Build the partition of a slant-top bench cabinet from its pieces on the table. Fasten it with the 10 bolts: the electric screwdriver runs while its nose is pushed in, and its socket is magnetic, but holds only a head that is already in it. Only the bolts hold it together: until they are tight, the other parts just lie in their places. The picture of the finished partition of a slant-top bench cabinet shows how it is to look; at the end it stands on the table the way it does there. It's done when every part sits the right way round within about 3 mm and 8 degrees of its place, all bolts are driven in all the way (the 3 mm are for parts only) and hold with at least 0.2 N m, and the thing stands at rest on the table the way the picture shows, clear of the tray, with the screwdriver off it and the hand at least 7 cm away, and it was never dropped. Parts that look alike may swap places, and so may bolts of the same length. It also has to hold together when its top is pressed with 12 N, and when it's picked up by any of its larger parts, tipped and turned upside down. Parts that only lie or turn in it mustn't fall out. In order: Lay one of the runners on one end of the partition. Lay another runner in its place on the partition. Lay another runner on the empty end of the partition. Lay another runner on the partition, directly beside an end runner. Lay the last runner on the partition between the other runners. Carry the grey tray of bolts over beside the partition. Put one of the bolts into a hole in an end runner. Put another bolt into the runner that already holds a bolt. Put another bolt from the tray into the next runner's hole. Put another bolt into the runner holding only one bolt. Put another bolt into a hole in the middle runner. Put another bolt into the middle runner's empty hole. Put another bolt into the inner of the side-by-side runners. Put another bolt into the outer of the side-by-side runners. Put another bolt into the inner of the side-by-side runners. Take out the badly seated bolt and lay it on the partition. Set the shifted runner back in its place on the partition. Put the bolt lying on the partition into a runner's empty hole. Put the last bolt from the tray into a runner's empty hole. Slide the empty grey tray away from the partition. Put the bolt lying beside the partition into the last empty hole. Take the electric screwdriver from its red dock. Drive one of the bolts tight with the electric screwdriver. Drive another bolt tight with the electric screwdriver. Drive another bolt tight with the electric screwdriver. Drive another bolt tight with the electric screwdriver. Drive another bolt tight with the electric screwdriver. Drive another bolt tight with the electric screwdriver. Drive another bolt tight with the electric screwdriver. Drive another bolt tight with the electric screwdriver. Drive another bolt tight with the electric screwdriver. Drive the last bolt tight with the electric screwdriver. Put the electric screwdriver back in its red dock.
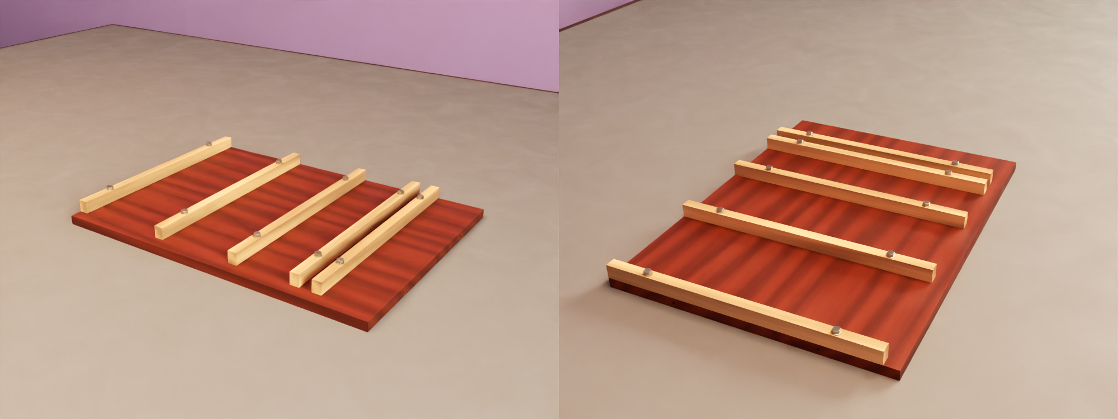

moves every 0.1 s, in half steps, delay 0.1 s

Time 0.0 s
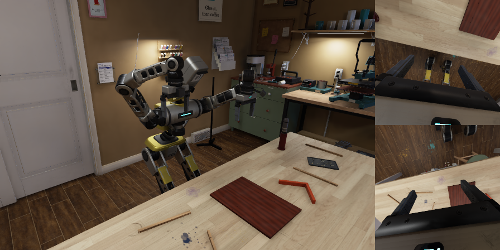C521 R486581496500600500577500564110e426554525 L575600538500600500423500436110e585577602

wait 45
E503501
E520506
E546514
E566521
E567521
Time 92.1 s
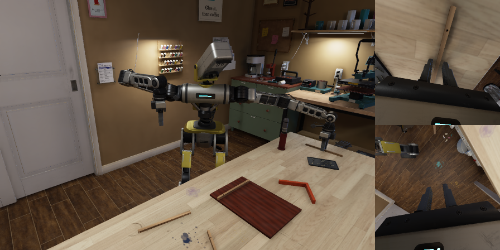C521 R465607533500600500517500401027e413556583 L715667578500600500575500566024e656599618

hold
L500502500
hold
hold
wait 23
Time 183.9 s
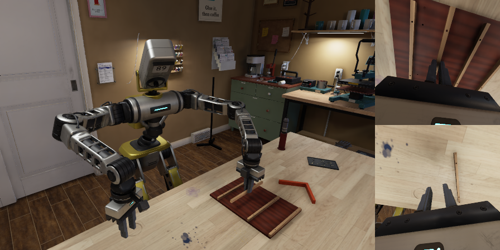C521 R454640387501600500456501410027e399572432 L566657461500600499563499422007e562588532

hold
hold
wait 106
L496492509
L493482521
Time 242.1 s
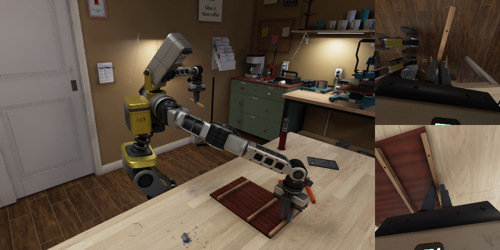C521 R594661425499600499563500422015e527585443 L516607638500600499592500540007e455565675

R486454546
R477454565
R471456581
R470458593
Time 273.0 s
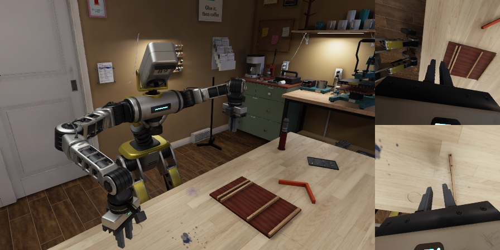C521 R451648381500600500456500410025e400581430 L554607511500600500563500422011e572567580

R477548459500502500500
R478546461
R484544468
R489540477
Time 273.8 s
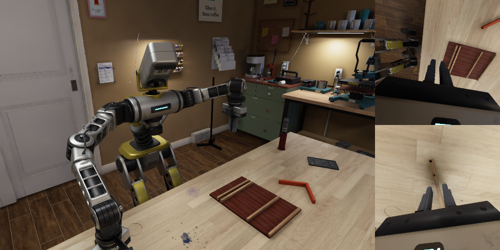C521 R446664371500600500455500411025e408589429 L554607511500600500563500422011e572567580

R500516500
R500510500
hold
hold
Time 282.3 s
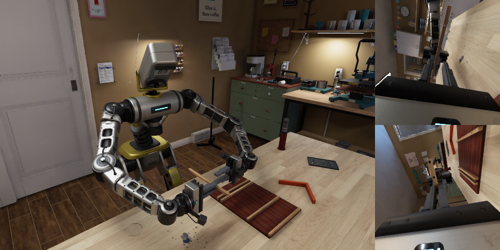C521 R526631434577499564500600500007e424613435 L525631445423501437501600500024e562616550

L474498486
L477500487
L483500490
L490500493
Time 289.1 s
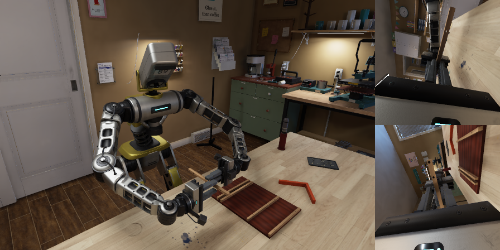C521 R526631434577499564500600500027e424613435 L518631441422501437501600500007e561616547

R490502493 L514506502516500499500
R483502485 L527512508533496495500
R475500477497500501500 L539520511551492495500
R463496476491498505500 L550524517565488493500
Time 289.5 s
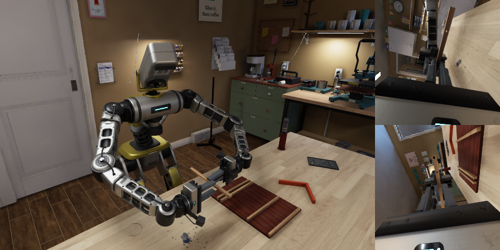C521 R524631432577499564500600500027e423613435 L521632442423510437502599514007e563612548

R451492482481498507500 L557528520573484490500
R443486494465496513500 L562528522576478489500
R440480505451494519500 L565526521576472489500e501396474
R437472513441490523500 L563524521573468485500
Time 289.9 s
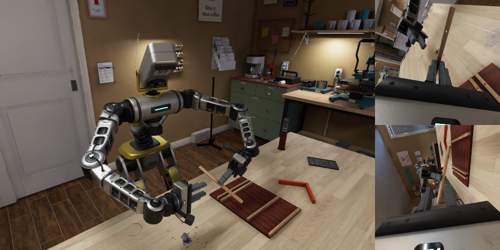C521 R514629429575513564495599485027e414607432 L533638446433547443503579561007e568592547

R432470514436488528500 L561524520570462482500
R429468515436484530500 L561528522567456480500
R432466517437478530500 L563528521562452476500e467450456
R432466517438474533500 L564528519558450474500e470478460
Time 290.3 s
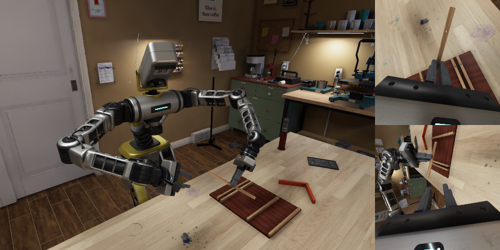C521 R499623432563555554480579442027e398589431 L547643451454580461487538592007e564573539

R429466515439472536500 L562530518553448472500e471498458
R426466516443470537500 L558530518547448469500e473512459
R428468517448466540500 L550532517541452468500e475526460
R432468517453466540500 L541532512530462474500e478532466
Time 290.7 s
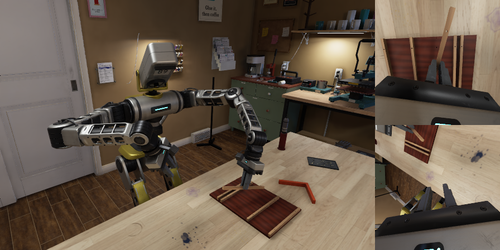C521 R484616435536588530480539410027e394577432 L561650455484598485456506589007e558571530

R437470517457470540500 L529534509519474482500
R448474513469476534500 L515530505510486489500e491528487
R463480509480482524500 L505522503504494495500
R478490505489490515500 L499514502
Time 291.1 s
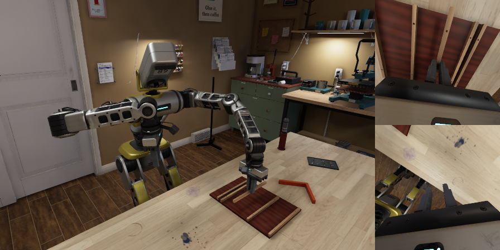C521 R469609439504600503497503400027e396568433 L568657457501600500438501578007e554579524

L498504499
R499500502501498503500
hold
hold
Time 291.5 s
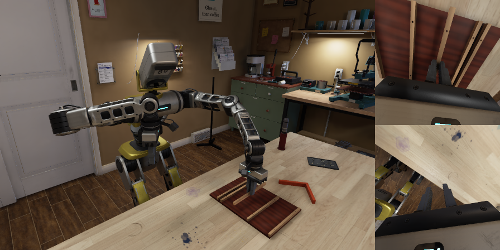C521 R468608439500600500500500400027e397567433 L568658457501600500437500578007e554579524

hold
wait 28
L500502500
L499504502
L497510505499500502500
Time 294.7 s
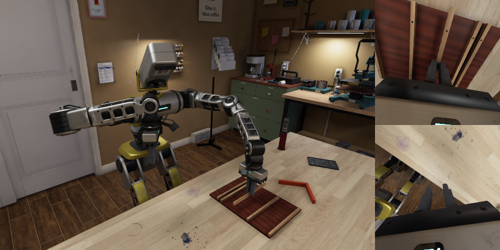C521 R468608439500600500500500400027e397567433 L568658457500600500438500578007e554579524

L496516509
L493520510499500502500
L495520506
L496520503
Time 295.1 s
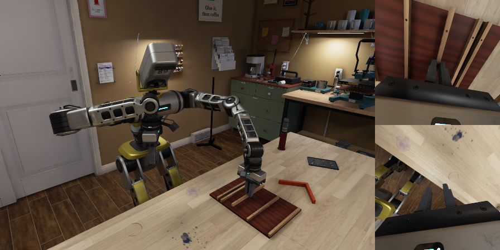C521 R468608439500600500500500400027e397567433 L566662459499600499437500578007e556580526

L499516502
L500512500
L500510500
L500508500
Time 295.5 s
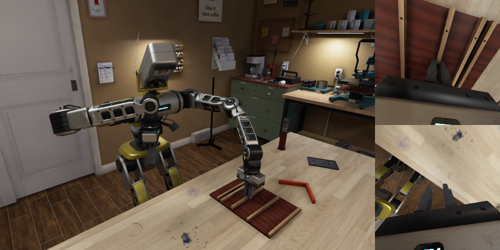C521 R468608439500600500500500400027e397567433 L566665459499600499438500578007e556582525

L500506500
L500506500
hold
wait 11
L502506501500500500514
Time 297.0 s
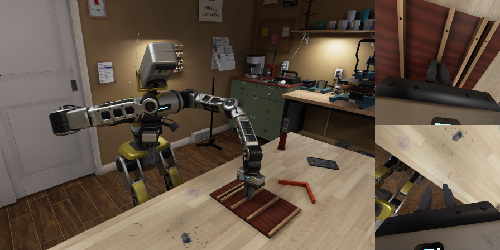C521 R468608439500600500500500400027e397567433 L566666459499600499438500578007e555583525

L502506501500500500508
L500502500
hold
hold
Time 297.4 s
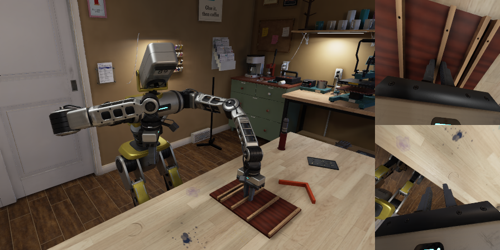C521 R468608439500600500500500400027e397567433 L566666459499600499438500578015e555583525

hold
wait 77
L500492500
L500482500
L499470502
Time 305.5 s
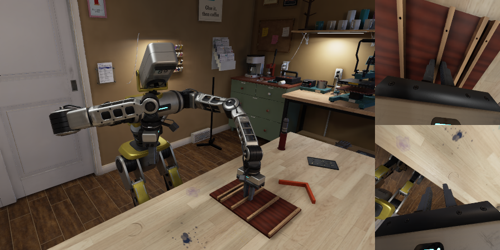C521 R468608439500600500500500400027e397567433 L566664459499600499438500578015e556582525

L497460505500504500500
L494448517500510500500
L490442531500516500500
R500500500 L490438546500524500500
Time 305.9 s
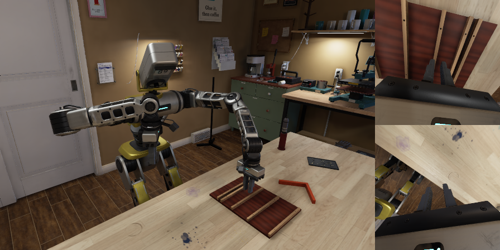C521 R468608439500600500500500400027e397567433 L565654463500600499443501582015e559573531

L487434556502532501500
L486432564502536501500
L483434569500536500500
L484434572500536500500
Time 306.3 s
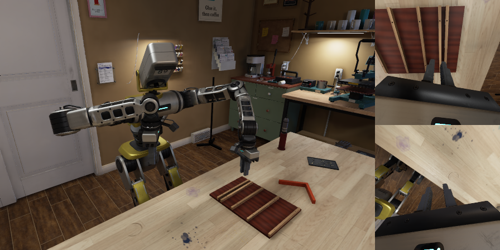C521 R468608439500600500500500400027e397567433 L562641474500600499463501593015e563564541

L486432573502538501500
L484430572502538501500
L483432574502538501500
L483432574502538501500e502472576
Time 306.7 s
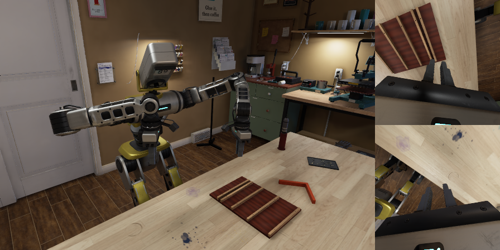C521 R468608439500600500500500400027e397567433 L559626490500600499490501599015e567556559

L482432571502538501500
L481438564502534501500
L483446556502530501500
L489462543503522499500
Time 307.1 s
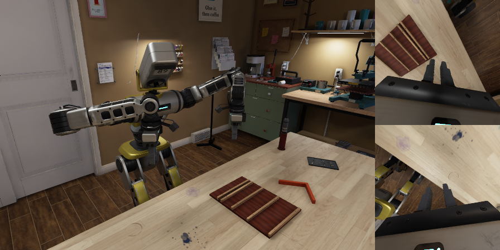C521 R468608439500600500500500400027e397567433 L554610506500600499519501598015e567551578

L493478530502514501500
L498490514502508501500
hold
L500500500
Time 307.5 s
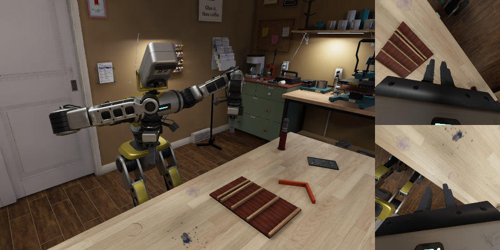C521 R468608439500600500500500400027e397567433 L553607510500600500526500597015e567551581

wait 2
B500500499
R498500499 L499500497 B500500495
R492500498500502500500 L497500492500502500500 B500500489
R484500497500504500500 L494500484500504500500 B500500481
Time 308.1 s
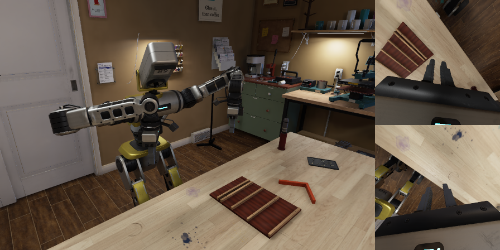C521 R466608439500600500499500400027e395567434 L553607509500600500527500596015e567551579

R477500497500506500500 L490500478500506500500 B500500473
R473500497500506500500 L489500476500506500500 B500500466
R475500499500506500500 L489500478500506500500 B500500460
R477500500500506500500 L489500479500506500500 B500500454
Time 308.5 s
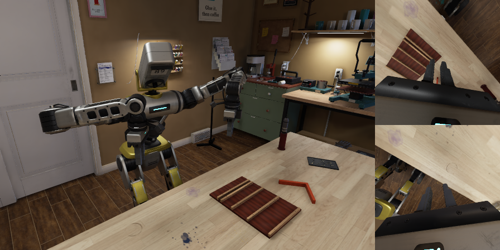C521 R454608438500600500488500401027e383568439 L548607497500600500538500593015e568550567

R477500501500506500500 L488500479500506500500 B500500448
R477500500500506500500 L487500482500506500500 B500500442
R479500503500506500500 L487500485500506500500 B500500437
R481500504500506500500 L489500485498506500500 B500500432
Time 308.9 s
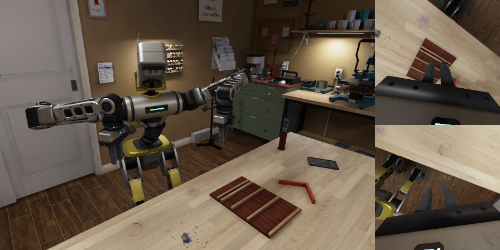C521 R428608439500600500465500406027e357569458 L533608476500600500558500581015e567549536

R483500504 L488500486 B500500428
R484500504500504500500 L487500489500504500500 B500500425
R486500505500504500500 L488500492 B500500422
R490500504500504500500 L492500494500502500500 B500500419
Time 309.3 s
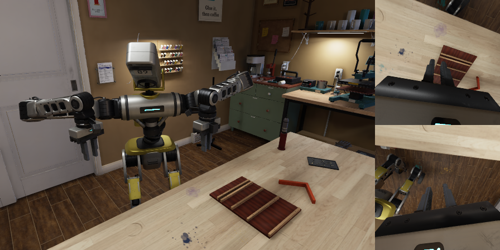C521 R401608448500600500442500418027e337571484 L512608457500600500577500564015e559548507

R492500505 L494500495500502500500 B500500418
R495500505 L493500497 B500500417
R497500503 L496500499498502500500 B500500417
B500500417
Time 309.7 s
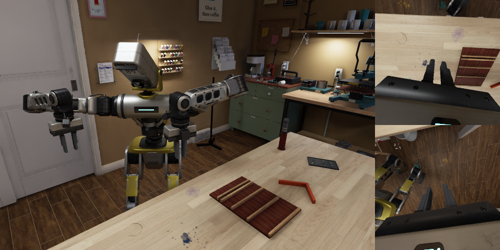C521 R379608462500600500425500434027e326571508 L489608445500600500589500545015e548548486

B500500419
R502500499 B500500420
R503500496 L504500503 B500500422
R504500495 L508500502500498500500 B500500425
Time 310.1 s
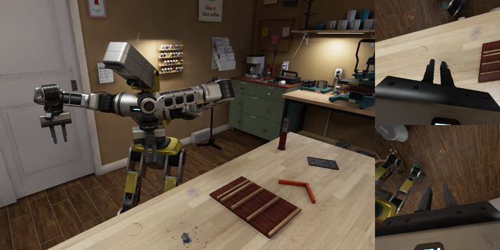C521 R360608482500600500411500454027e320571540 L462608438500600500598500520015e530548464

R504500492500498500500 L510500501 B500500429
R507500490500496500500 L512500499500496500500 B500500434
R507500486500496500500 L514500498500496500500 B500500438
R506500486500496500500 L516500499501496501500e515496508 B500500443
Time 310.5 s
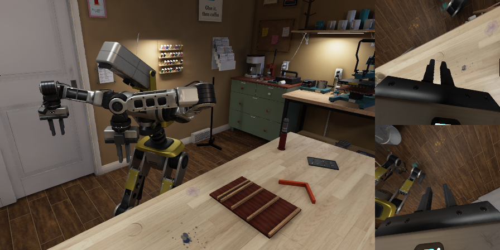C521 R348608502500600500404500474027e321571566 L439608438500600500600500500015e511549449

R506500486500496500500e503490486 L516500499500496500500 B500500449
R506500484500496500500 L518498498500496500500 B500500455
R508498481500494500500 L522500495500494500500 B500500461
R507498478500494500500 L522500495500494500500 B500500468
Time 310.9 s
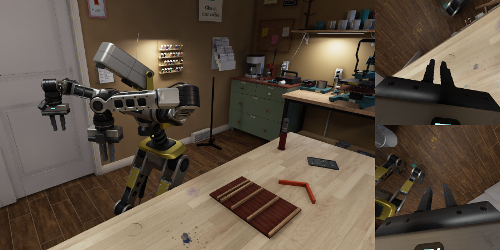C521 R343608515500600500401500486027e325569583 L425607440500600500599500487015e498549441

R507500478500494500500 L522500494500494500500 B500500475
R506500477500494500500 L523500495500494500500 B500500482
R507500476500494500500 L525500495500494500500 B500500490
R507500476500494500500 L525500495500494500500 B499500497
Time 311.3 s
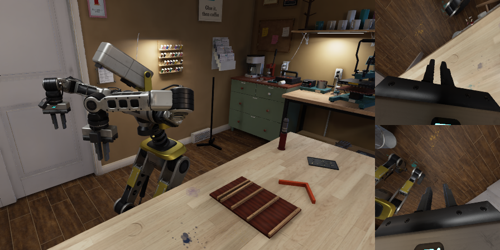C521 R342608519500600500401500489027e328567587 L422607441500600500599500484015e495550437

R507500478500494500500 L523500494500494500500 B495500500
R505500484 L518500495500494500500 B488500500
R504500493500498500500 L510500499 B480500500
R502498497 B472500500
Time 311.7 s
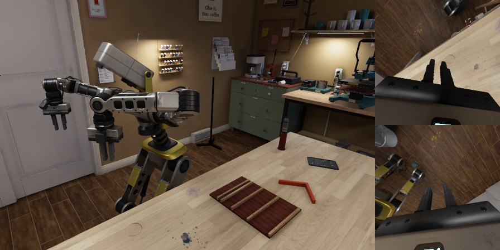C521 R344608516500600500401500486027e329567586 L427608441500600500599500488015e500552439

B465500500
B459500500
L502498501 B453500500
B448500501
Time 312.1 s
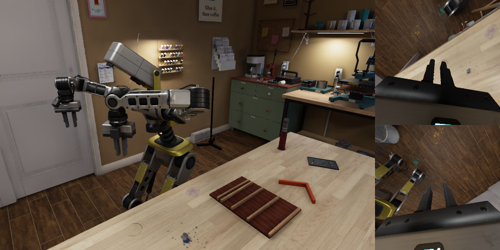C521 R354608527501600500401501486027e338567596 L437608452500600500599500488015e510552450

R502500501 B443500501
L502500501 B438500500
B435500500
B432500501
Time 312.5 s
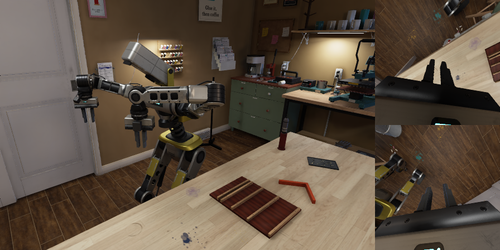C521 R373608548500600500401501486027e360567620 L456608474500600500599500489015e532552474

B430500501
B429500500
B429500500
L498500499 B430500501
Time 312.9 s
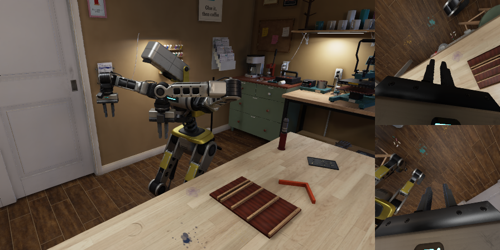C521 R391608568500600500401500485027e375567637 L475607494500600500599500489015e547552492

B431500501
L500500500 B433500500
B436500500
B440500501
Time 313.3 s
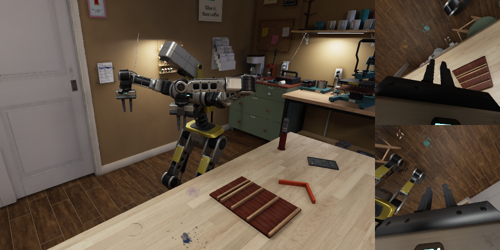C521 R412608590500600500401500485027e395567659 L495607517500600500599500489015e567552514

B444500501
B449500500
B455500500
B462500500
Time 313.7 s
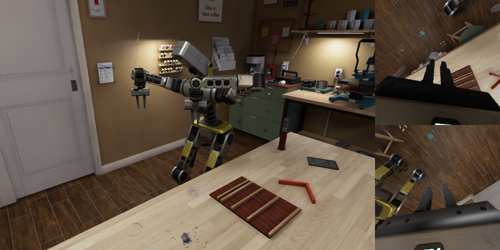C521 R430608611500600500401500485027e415567681 L513607537499600500599500489015e587552537

B468500500
B475500500
B483500501
B490500501
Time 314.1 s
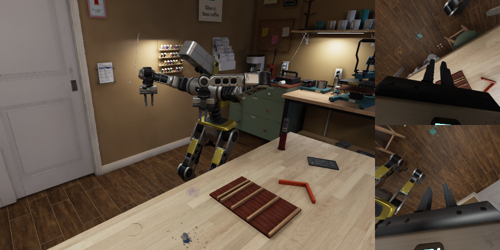C521 R439608621500600500401500485027e422567690 L522607547499600500599501489015e595552545

R499502497500498500500 B497500503
R502500494 L507500497500498500500 B504500513
R506500477500494500500 L521502495500494500500 B510500529
R513500460500490500500 L540502491500490500500 B514500546
